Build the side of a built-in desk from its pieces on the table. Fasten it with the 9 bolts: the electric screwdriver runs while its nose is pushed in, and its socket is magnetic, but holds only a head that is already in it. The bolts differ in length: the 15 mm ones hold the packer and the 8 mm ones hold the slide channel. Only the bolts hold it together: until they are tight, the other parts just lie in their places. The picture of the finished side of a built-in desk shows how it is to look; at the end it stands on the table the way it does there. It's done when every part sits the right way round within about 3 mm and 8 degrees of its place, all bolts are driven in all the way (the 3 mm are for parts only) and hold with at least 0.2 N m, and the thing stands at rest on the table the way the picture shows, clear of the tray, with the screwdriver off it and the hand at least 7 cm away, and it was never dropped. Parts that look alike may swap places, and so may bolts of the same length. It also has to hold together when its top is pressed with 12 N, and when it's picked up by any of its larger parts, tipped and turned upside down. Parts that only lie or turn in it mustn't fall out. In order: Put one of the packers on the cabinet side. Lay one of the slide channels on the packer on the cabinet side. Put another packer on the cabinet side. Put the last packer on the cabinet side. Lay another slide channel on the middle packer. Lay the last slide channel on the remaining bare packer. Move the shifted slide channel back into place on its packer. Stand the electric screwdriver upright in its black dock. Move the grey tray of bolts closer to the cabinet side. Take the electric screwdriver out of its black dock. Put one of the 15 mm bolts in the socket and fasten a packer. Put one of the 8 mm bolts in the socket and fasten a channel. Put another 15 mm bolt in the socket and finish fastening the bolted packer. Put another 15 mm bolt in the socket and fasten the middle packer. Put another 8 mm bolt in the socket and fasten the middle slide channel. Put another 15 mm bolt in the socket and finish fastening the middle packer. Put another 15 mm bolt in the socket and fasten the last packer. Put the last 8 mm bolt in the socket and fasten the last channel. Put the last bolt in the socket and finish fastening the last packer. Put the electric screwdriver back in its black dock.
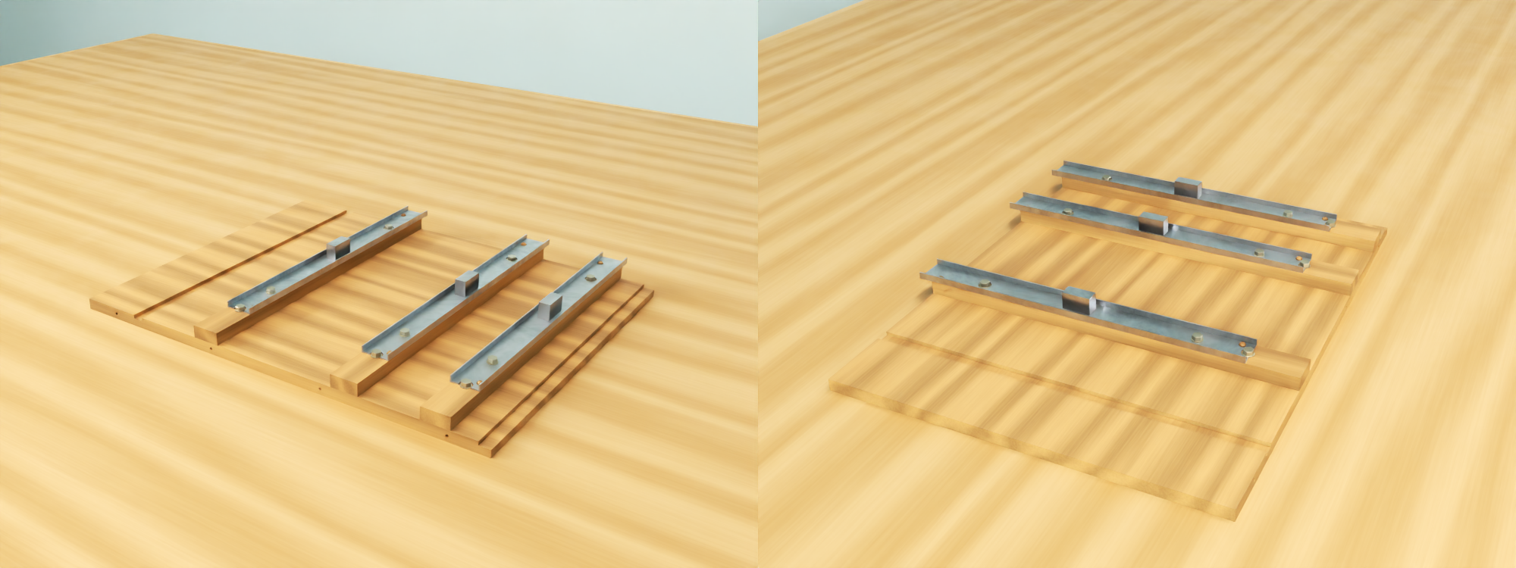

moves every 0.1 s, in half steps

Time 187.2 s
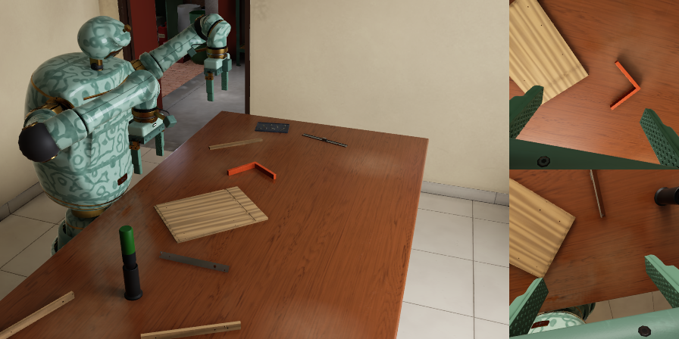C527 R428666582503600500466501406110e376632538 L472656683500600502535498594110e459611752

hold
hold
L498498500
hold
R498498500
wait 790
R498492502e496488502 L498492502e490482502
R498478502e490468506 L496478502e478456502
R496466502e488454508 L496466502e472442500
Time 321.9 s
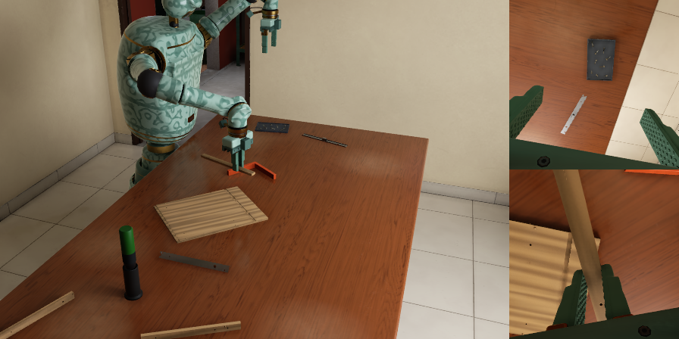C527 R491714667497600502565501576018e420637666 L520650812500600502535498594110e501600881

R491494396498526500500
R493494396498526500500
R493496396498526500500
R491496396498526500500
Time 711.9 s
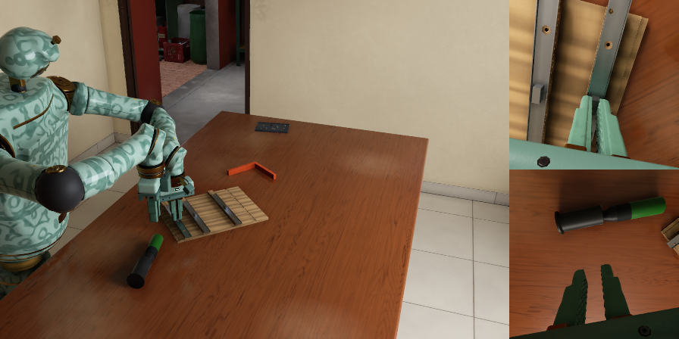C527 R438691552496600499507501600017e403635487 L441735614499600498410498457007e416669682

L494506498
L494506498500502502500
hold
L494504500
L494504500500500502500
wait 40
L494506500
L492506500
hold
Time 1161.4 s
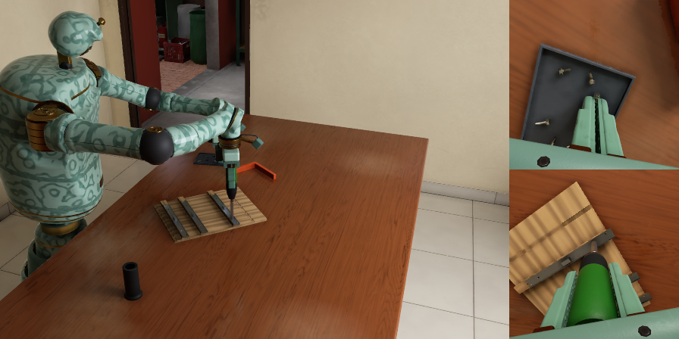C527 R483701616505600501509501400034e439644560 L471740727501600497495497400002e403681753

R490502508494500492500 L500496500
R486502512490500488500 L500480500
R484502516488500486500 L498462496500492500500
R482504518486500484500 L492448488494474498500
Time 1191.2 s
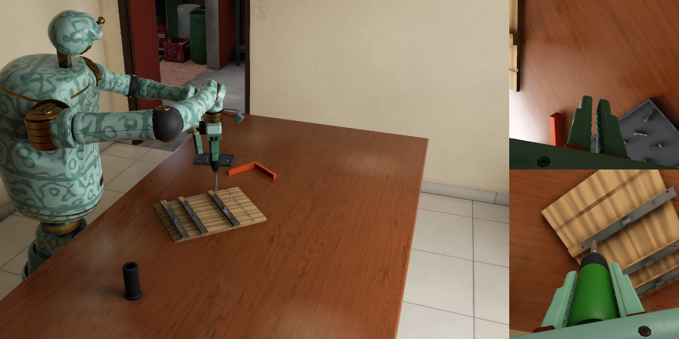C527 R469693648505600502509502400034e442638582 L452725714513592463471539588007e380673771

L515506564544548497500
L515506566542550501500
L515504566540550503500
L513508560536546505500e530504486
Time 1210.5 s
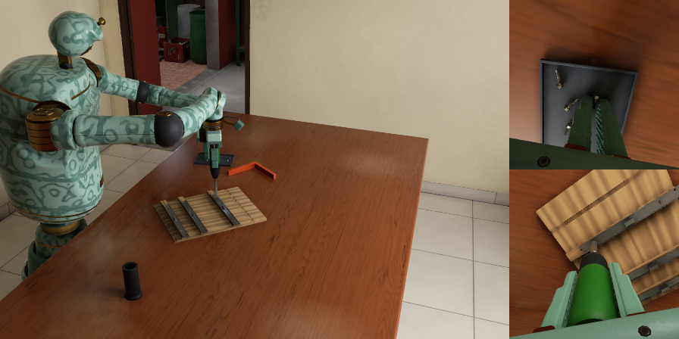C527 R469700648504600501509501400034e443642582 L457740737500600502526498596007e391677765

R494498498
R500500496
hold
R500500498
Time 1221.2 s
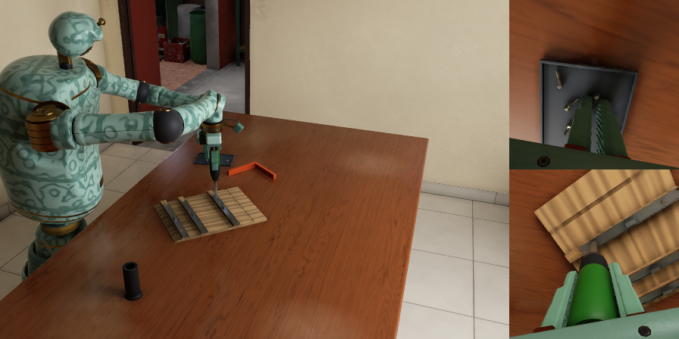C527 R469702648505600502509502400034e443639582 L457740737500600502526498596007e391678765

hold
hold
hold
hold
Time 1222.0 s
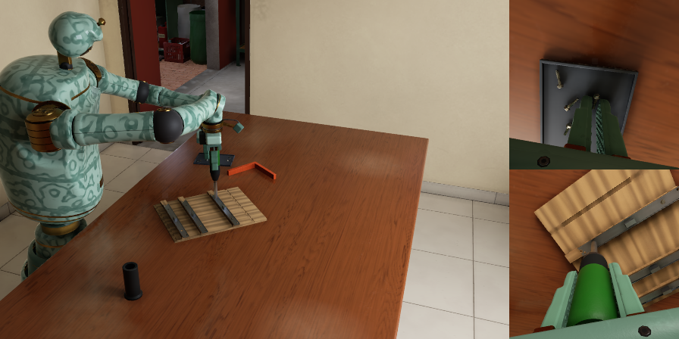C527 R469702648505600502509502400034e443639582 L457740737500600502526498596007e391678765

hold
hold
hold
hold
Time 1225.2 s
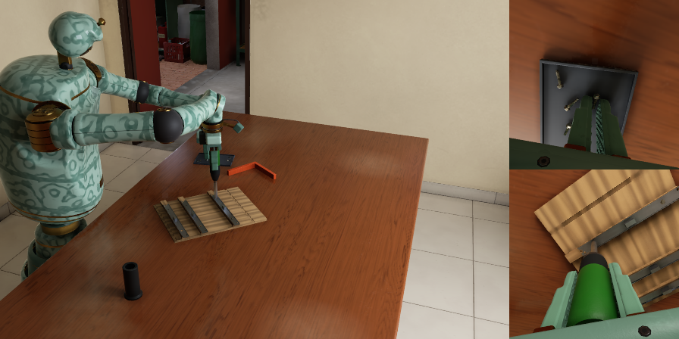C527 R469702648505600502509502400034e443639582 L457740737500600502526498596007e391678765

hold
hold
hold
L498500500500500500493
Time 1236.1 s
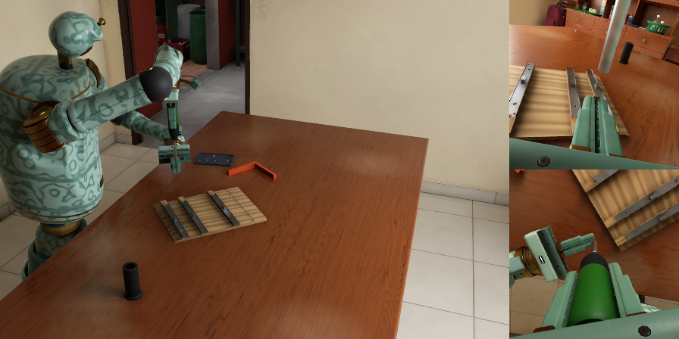C527 R435671660504600502509501400034e437613589 L437713657515514402401501485002e370698758

R498514500
R498516500
R498516500
R500512500
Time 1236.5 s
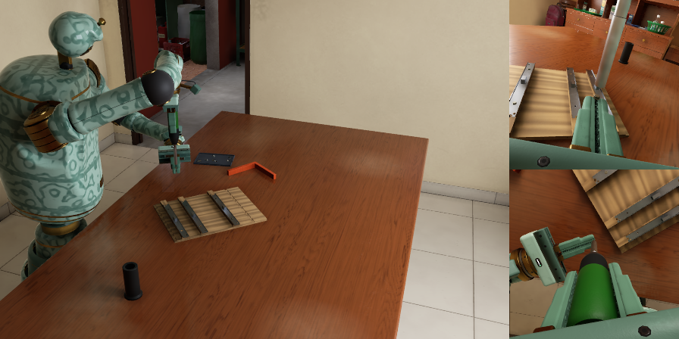C527 R435675660504600502509501400034e438615589 L437713657515514402401501485002e370698758

R500508500
R498506500
R498506500
R498506500
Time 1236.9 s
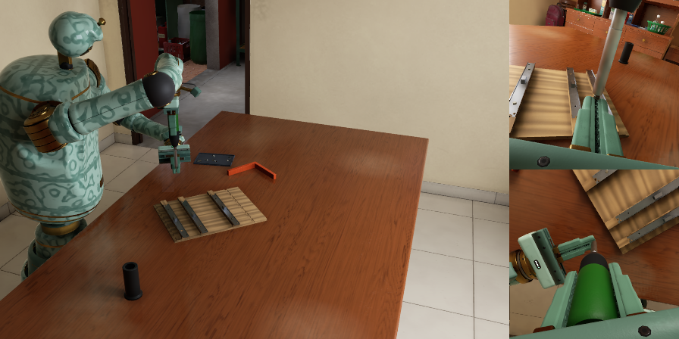C527 R435677660504600502509501400034e438616589 L437713657515514402401501485002e370698758

hold
R498500498
R498502498
R500504500
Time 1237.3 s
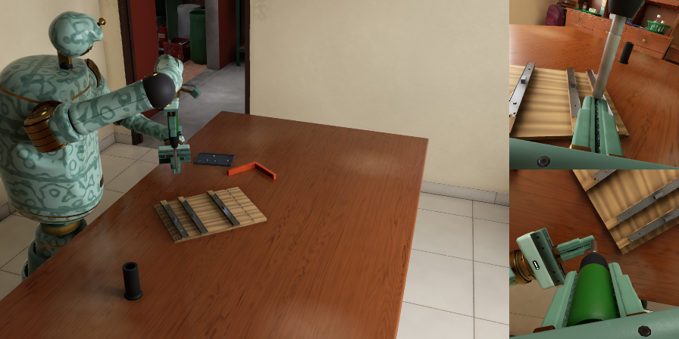C527 R435677660504600502509501400034e438617589 L437713657515514402401501485002e370698758

R500506500
R500510500
R498512500
R498512500
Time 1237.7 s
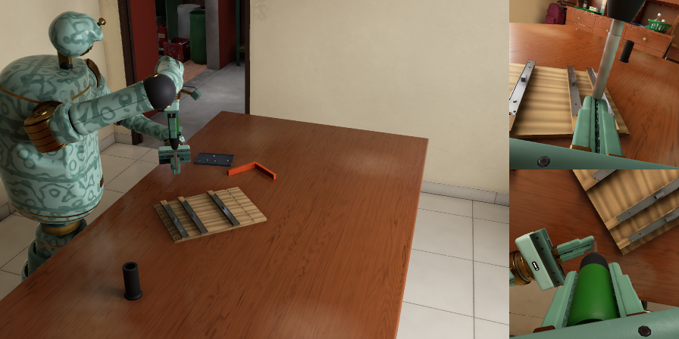C527 R435679660504600502509501400034e439618589 L437714657515515402401500485001e370698758

hold
hold
L500492498494500498500
L498492498490500498500
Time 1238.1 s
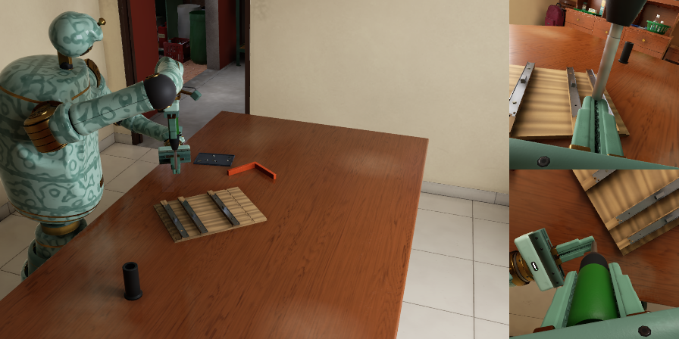C527 R435679660504600501509501400034e439618589 L437714657514513402401501485002e370698758

L498494498486498498500
L500494496484498498500
L500494496484500498500
L500494496486500498500
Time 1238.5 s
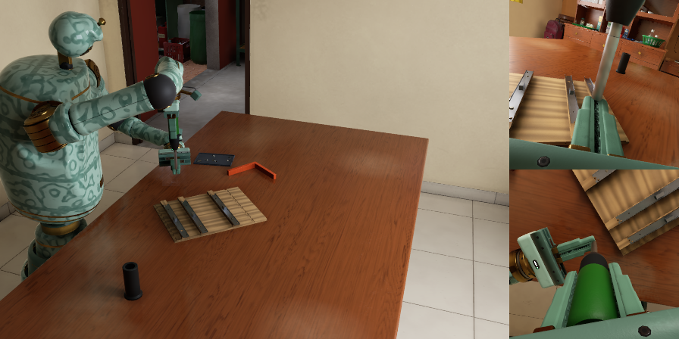C527 R435679660504600501509501400034e439618589 L437713657515503401401500485002e367702754

L500494498490500498500
L498496498494500498500
R500502500 L498496498
R500500498
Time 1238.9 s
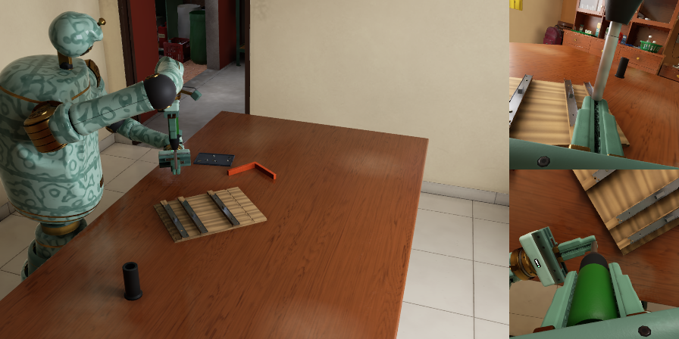C527 R435679660504600501509501400034e439618589 L437713656515500401401501485002e366704752

R500498498
R498498500
R498498500
hold
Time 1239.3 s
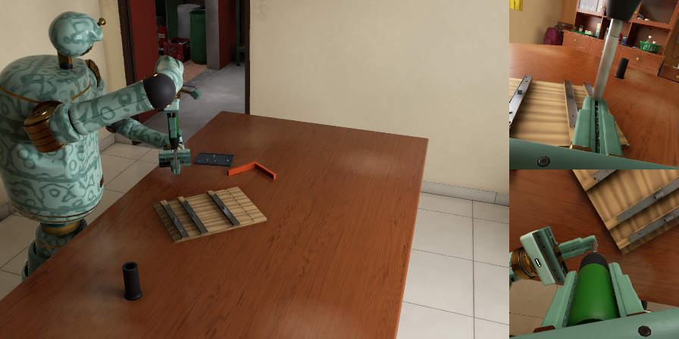C527 R435678660504600502509501400034e438617589 L437713656515500401401501485001e366704752

hold
hold
hold
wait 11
R500498500
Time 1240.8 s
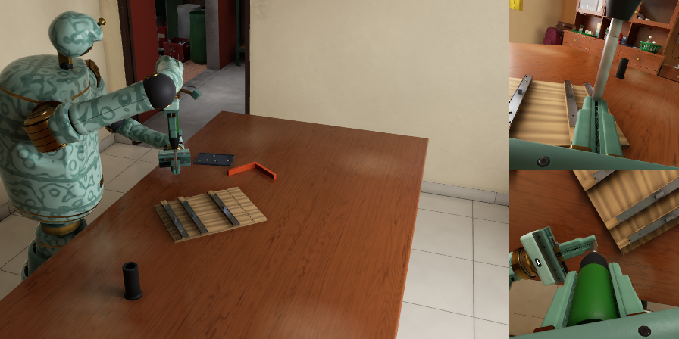C527 R435678660504600502509501400034e438617589 L437713656515500401401501485001e366704752

R500494500 L498498500498500500514
L498498500498500500506
hold
hold
hold
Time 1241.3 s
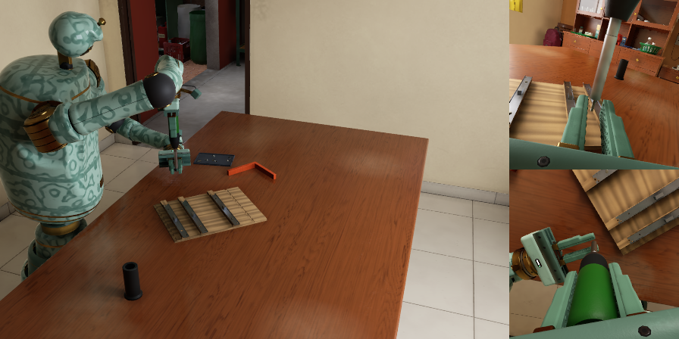C527 R435678660504600502509501400034e438617589 L437712656515499401401501485015e366704752

hold
hold
R500494500
R500490500
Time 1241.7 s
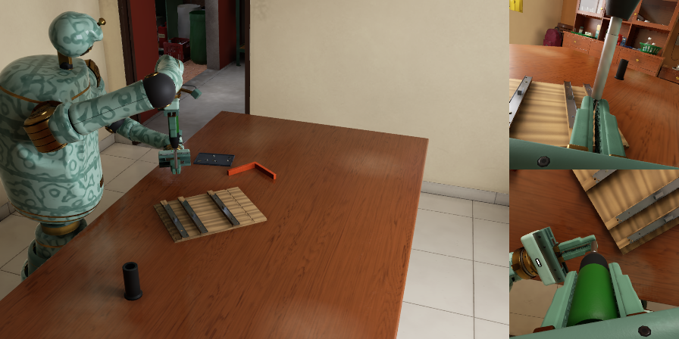C527 R435678660504600502509501400034e438617589 L437713656515499401401501485004e366704752

R498486500
R498484500
R500480498
R500476498
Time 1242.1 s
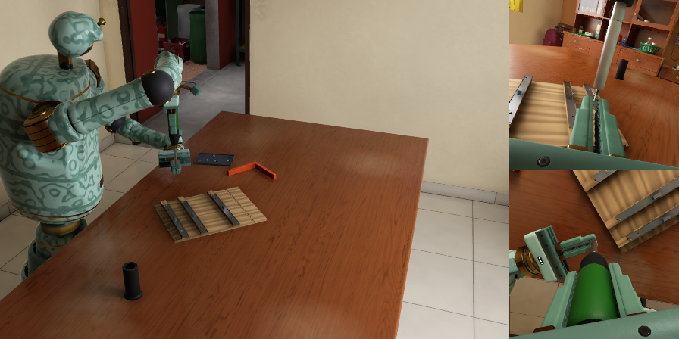C527 R435674660504600502509501400034e438615589 L437713656515499401401501485004e366704752

R500478500
R498486500
R498492500
hold
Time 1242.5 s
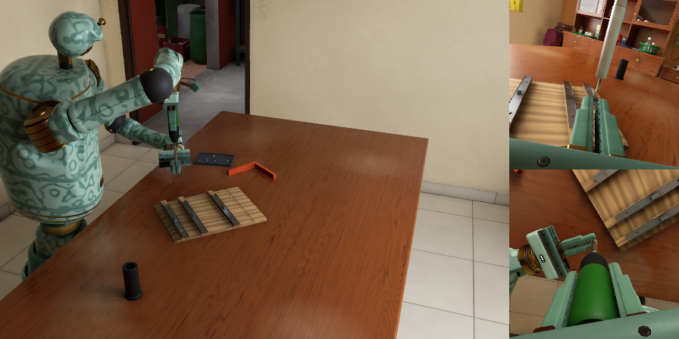C527 R435672660504600502509501400034e437613589 L437713656515499401401501485004e366704752

hold
hold
hold
hold
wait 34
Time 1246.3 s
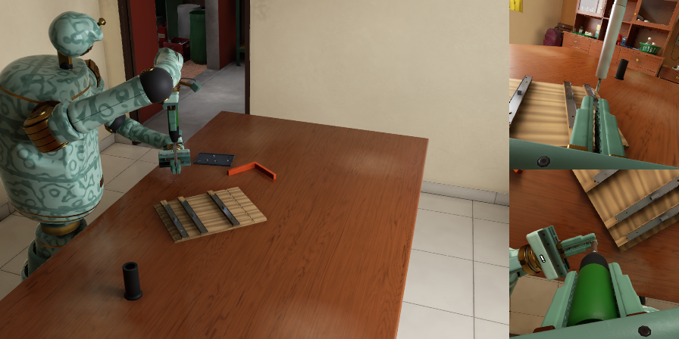C527 R435672660504600502509501400034e437613589 L437713656515499401401501485004e366704752

hold
hold
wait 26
R508502498 L504500506506500494500
R520508496 L508502516514500486500
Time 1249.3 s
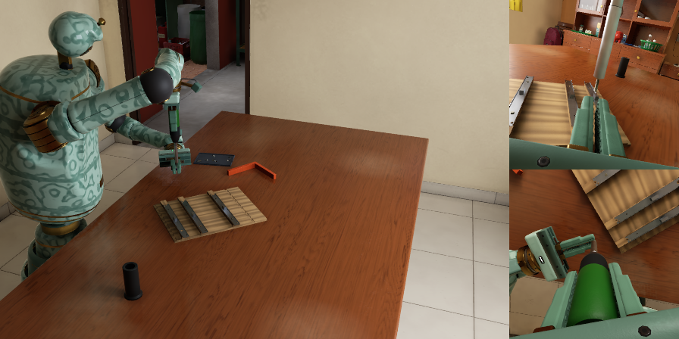C527 R436673660504600502509501400034e437614589 L437713657515501401401504485004e366704752

R540516495 L514506528526502476500
R556522491 L517508538536504467500
R570528489 L521510546541508459500
R576532487 L523512550545512457500
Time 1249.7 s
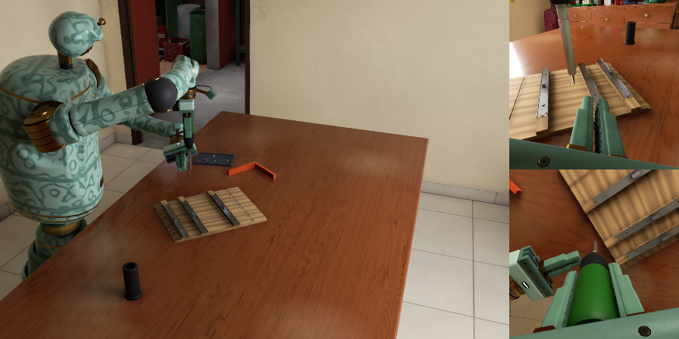C527 R447677658504600502509501400034e439620587 L441715664515520403405528492004e370697759

R576534487e514548498 L525512554547516457500
R572536487 L525510556547518459504
R560540489 L525510556547522459500
R544540493 L525508556547526461500
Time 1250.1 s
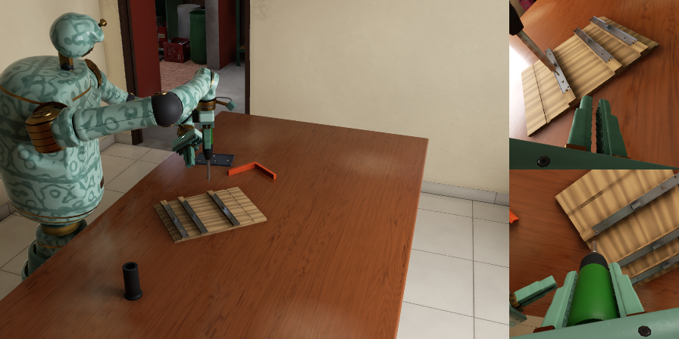C527 R464687655504600502509501400034e442629587 L447719678513551415422558523007e375690764

R524536496 L523510556547530463500
R508530500 L523510556547532465500
R500518500 L523508556544536469500
L523506558544538471500
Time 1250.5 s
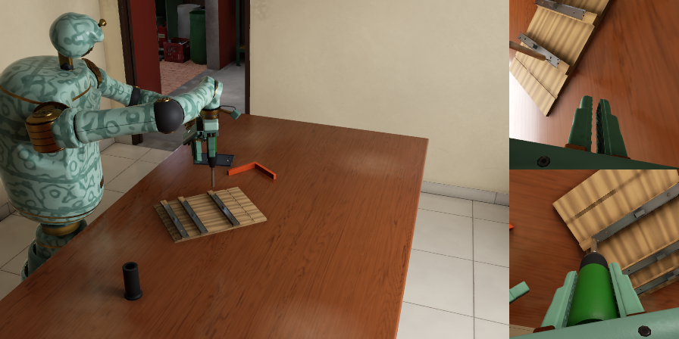C527 R466693655504600502509501400034e442634588 L452723691510574433448561560007e382684766

L521508558544540473500
L521508558544542475500
L523506558544544479500
L525504560542546483500
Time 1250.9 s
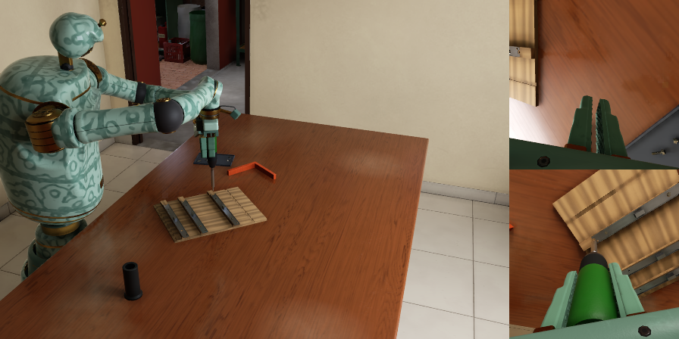C527 R466693655504600502509501400034e442634588 L458725705507590457482543588007e389679766

L523504560542550487500
L523506560542550491506
L523504558540550493500
L521504556538550495500
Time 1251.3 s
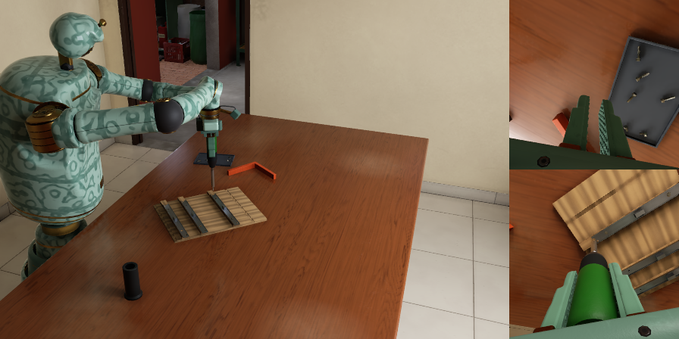C527 R466693655504600502509501400034e443634588 L462726718503598480515519597013e396675763

L519512550534546498497
L515524544530538502500e520506474
R498498500 L510532526520524502500
L502536510510512500500
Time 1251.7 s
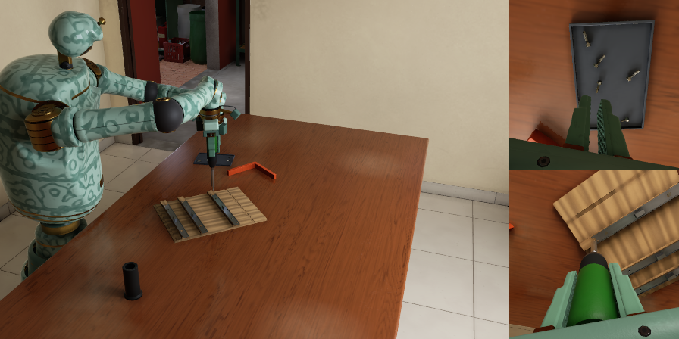C527 R466693655504600502509501400034e442634588 L466732728500600502543499590010e401676758

L498528502
hold
L500500498
hold
hold
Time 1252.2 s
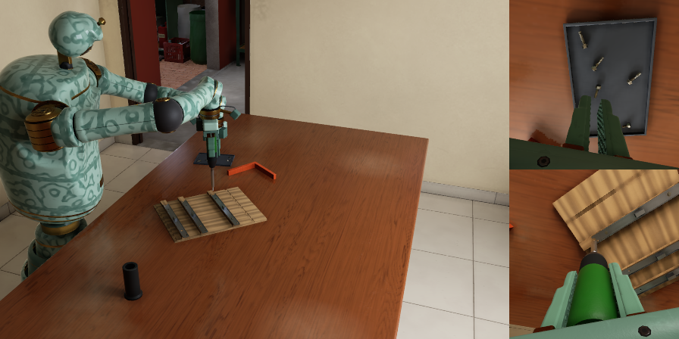C527 R466693655504600502509501400034e442634588 L466734728500600502544498590010e400678757

hold
hold
hold
hold
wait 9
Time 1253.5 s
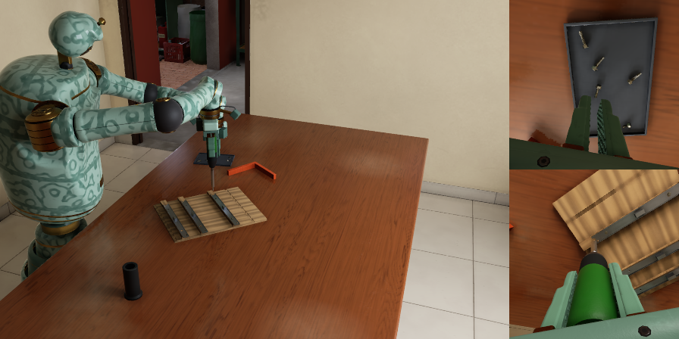C527 R466693655504600502509501400034e442634588 L466734728500600502544498590010e400678757

hold
hold
hold
hold
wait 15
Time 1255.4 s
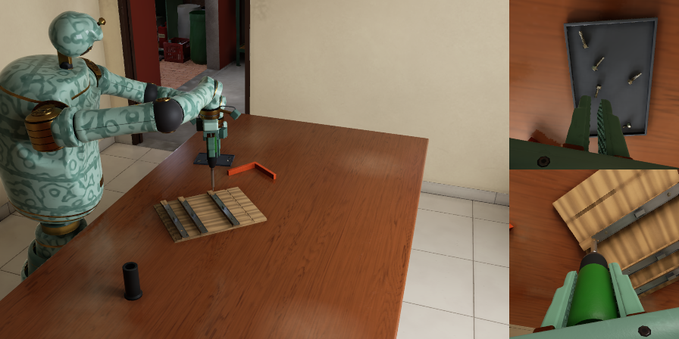C527 R466693655504600502509501400034e442634588 L466734728500600502544498590010e400678757

hold
hold
hold
hold
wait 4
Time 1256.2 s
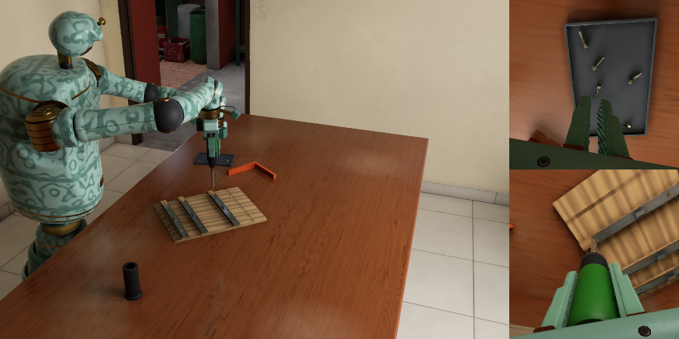C527 R466693655504600502509501400034e442634588 L466734728500600502544498590010e400678757

hold
hold
hold
hold
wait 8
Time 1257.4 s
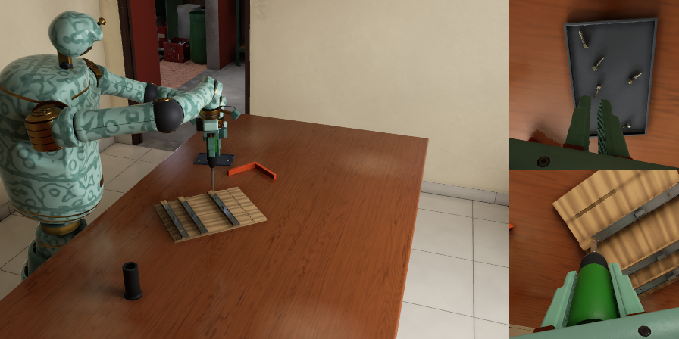C527 R466693655504600502509501400034e442634588 L466734728500600502544498590010e400678757

hold
hold
hold
hold
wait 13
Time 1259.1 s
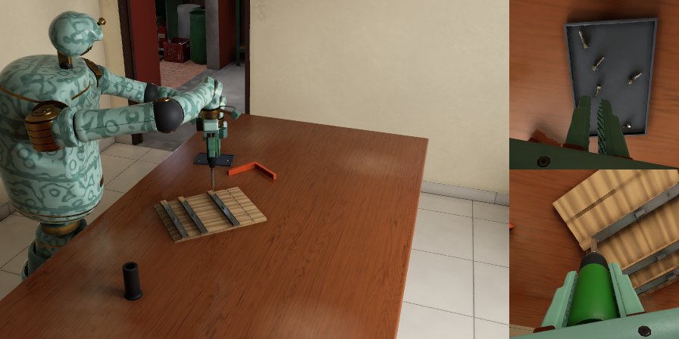C527 R466693655504600502509501400034e442634588 L466734728500600502544498590010e400678757

hold
hold
hold
hold
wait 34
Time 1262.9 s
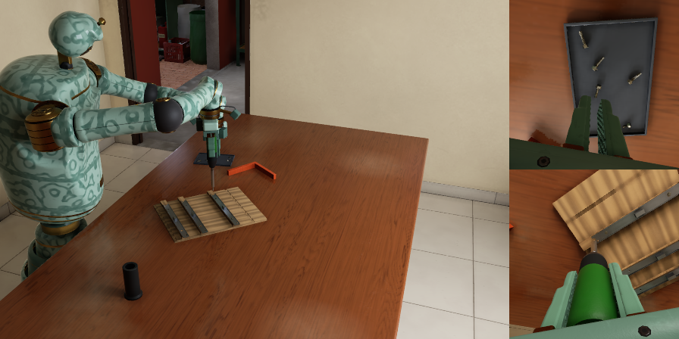C527 R466693655504600502509501400034e442634588 L466734728500600502544498590010e400678757

hold
hold
hold
hold
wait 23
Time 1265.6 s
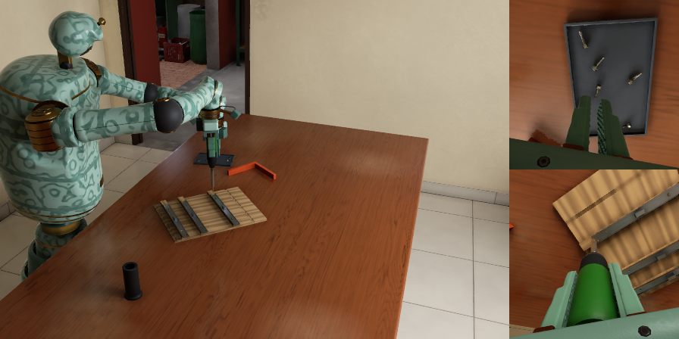C527 R466693655504600502509501400034e442634588 L466734728500600502544498590010e400678757

hold
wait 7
L498500500
R498500500 L498504502
R498504500 L498508502
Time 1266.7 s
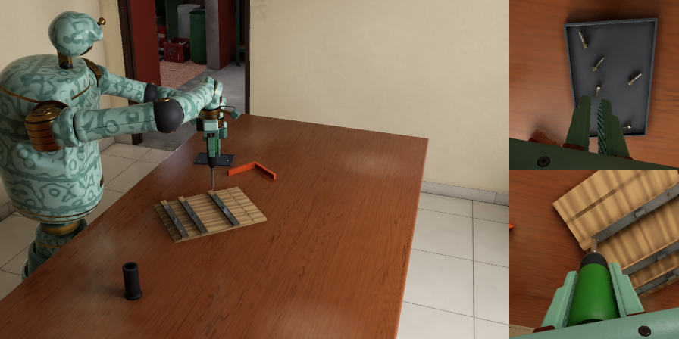C527 R466693655504600502509501400034e442634588 L466735728500600502544498590010e400678757

R498508500 L498510502500502500500
R498508500 L498512502
R498506500 L498512500
R498504500 L498510500
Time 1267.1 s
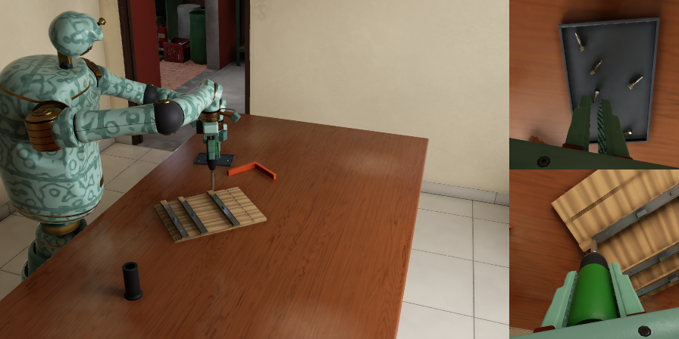C527 R466696655504600502509501400034e442636588 L466738729500600502544498590010e400679757

R498502500 L498508500
R498502500 L500506500
R498502500 L500506500
L498506502
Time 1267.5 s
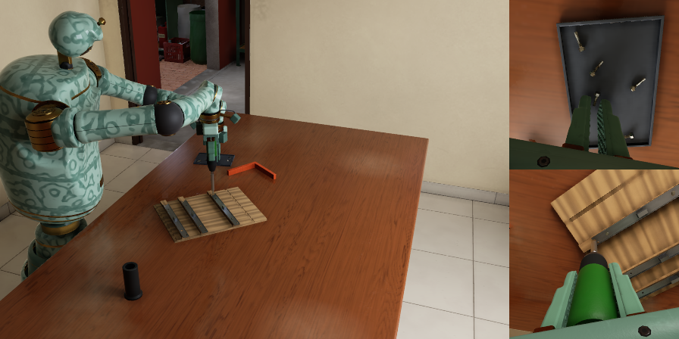C527 R466697655504600502509501400034e442636588 L466739729500600502544498590010e400680757

R498500500 L498504500
R498502500 L498502500
R500502498
R502498498 L498500500
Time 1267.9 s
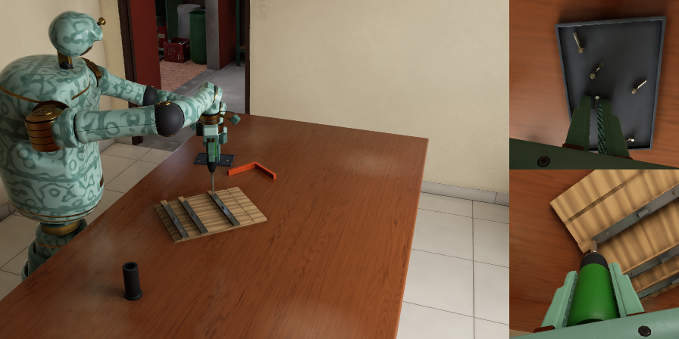C527 R466698655504600502509501400034e442637588 L466740729500600502544498590010e399680756

R502496502
R498498504
R494498502
R494498498
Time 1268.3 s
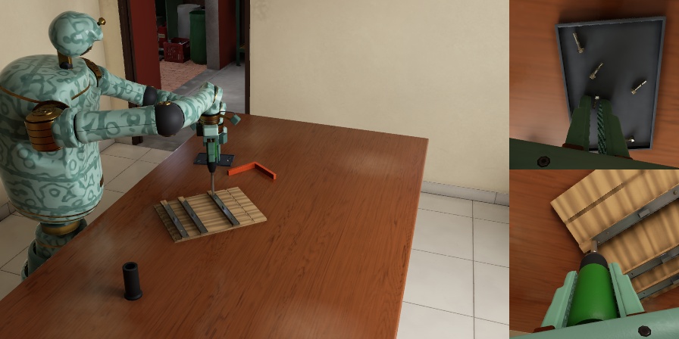C527 R466698655504600501509501400034e442637589 L466740729500600502544498590010e399680756

R498496494
R500498494
R502498498
R502498502
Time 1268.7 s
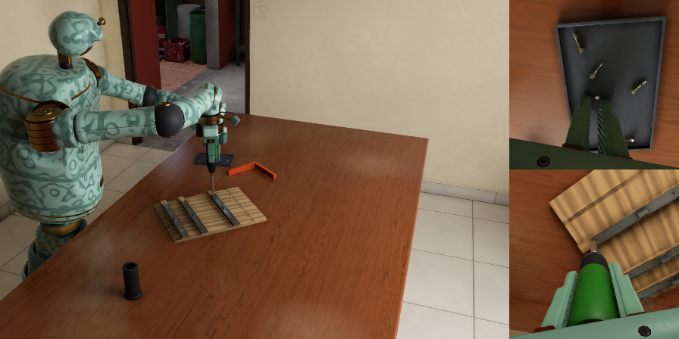C527 R466698655504600502509502400034e443637587 L466740729500600502544498590010e399680756

R500500502
R498502500
R498502500
R498502500
